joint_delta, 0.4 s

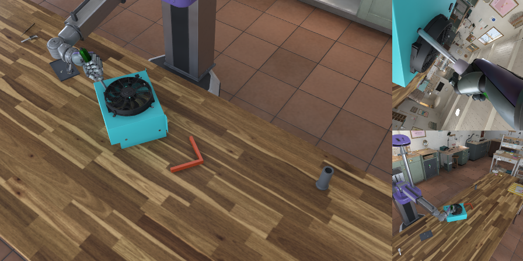R joints -5 82 246 -91 88 -1, 786 289 261, 56 83 -9, -82 56 10, 0, tips 35 65 102, 19 32 75, 6 29 74, -8 27 69, -18 29 64. Torso joints 650. Base. Camera 1492 1259 1344, -51 -37 -77, -59 81 0

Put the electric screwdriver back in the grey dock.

R496502504497495506500t499502499i500499499m500501500r500500499l502501493 B500500500
